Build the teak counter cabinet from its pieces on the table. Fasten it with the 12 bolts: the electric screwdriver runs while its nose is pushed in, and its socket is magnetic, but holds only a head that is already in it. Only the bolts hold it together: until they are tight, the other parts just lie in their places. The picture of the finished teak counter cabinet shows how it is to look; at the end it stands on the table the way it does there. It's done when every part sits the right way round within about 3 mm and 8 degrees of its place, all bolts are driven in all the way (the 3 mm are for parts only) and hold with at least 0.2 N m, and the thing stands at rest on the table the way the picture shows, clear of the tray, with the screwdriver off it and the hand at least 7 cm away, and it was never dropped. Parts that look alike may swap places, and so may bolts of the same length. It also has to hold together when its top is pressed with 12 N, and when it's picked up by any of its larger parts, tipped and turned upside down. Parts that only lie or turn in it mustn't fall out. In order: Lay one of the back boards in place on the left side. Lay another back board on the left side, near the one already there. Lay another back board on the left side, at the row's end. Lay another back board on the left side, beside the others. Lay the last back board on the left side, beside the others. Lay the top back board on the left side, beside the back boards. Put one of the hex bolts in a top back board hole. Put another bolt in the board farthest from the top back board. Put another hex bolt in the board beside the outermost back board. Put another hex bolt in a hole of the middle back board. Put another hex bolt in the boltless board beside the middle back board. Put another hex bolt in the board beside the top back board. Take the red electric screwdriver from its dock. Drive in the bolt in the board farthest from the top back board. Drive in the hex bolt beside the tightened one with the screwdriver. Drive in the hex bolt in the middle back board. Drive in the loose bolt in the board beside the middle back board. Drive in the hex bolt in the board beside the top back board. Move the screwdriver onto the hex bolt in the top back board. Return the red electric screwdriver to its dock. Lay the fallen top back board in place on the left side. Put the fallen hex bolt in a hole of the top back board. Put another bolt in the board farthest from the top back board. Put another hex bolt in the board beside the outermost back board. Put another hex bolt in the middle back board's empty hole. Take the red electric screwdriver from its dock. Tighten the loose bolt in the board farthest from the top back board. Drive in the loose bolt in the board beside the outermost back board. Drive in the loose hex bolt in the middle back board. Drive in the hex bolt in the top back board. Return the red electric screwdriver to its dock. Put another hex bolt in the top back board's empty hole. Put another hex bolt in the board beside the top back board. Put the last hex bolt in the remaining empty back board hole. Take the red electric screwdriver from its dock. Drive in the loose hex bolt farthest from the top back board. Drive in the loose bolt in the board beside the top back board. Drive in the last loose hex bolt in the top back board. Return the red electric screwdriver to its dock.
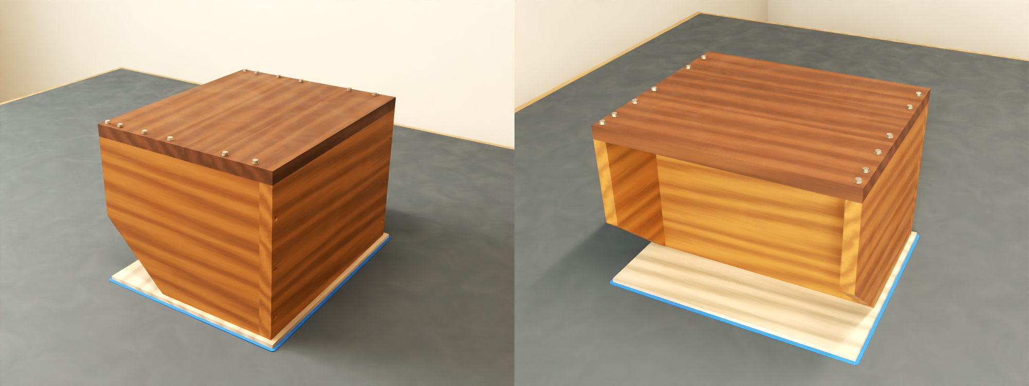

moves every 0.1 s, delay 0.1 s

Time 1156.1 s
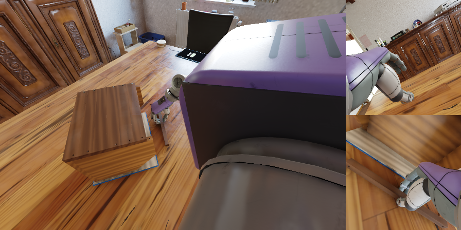C550 R486635355500600500404500473010t515533624i523558625m506558625r490543555e567563329 L358563212462585537574552457056t515489624i524418625m507418625r490460567e438571134 E441549

R506499502e503494501
R506497502
R506492502
R505487501m500491496
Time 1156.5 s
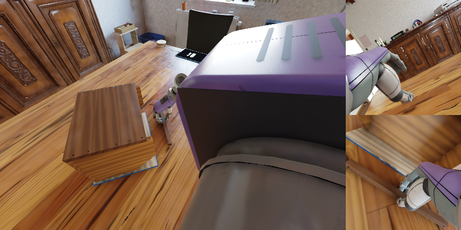C550 R489634356500600500404500473010t515533624i523558625m506558625r490543555e569561329 L358564212462585537574552457056t515489624i524418625m507418625r490460567e438571134 E441549

R503479501
R501474500
R500477500
R500484500
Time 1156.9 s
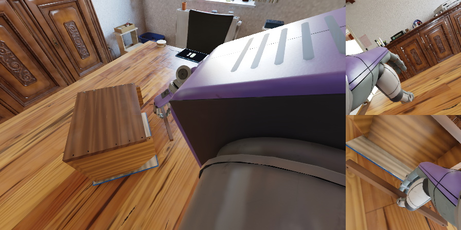C550 R490625357500600501404500473010t515533624i523558625m507558625r490543555e572554330 L358564212462585537574552457056t515489624i524418625m507418625r490460567e438571134 E441549

R501491500
hold
hold
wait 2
Rt501517495
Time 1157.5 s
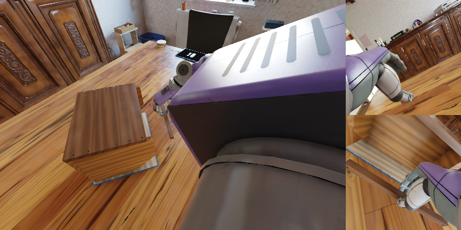C550 R490622357500600500404500473010t515533624i523558625m507558625r490543555e573552330 L358564212462585537574552457056t515489624i524418625m507418625r490460566e438571134 E441549

hold
hold
hold
Rt502517494
hold
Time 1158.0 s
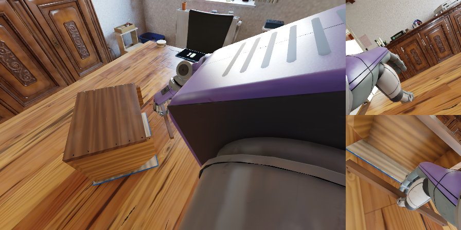C550 R490622357500600500404500473010t515533624i523558625m507558625r490543555e573552330 L358564212462585537574552457056t515489624i524418625m507418625r490460567e438571134 E441549

hold
Rt501517494i499492498
hold
hold
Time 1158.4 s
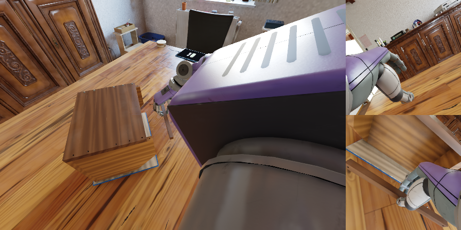C550 R490622357500600500404500473010t515533624i523559625m507558625r490543555e573552330 L358564212462585537574552457056t515489624i524418625m507418625r490460567e438571134 E441549

hold
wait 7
Ri499492497
hold
hold
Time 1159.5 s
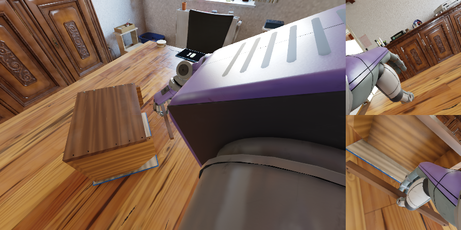C550 R490622357500600500404500473010t515533624i524558625m507558625r490543555e573553330 L358564212462585537574552457056t515489624i524418625m507418625r490460567e438571134 E441549

Rt502517494i499493497
hold
hold
hold
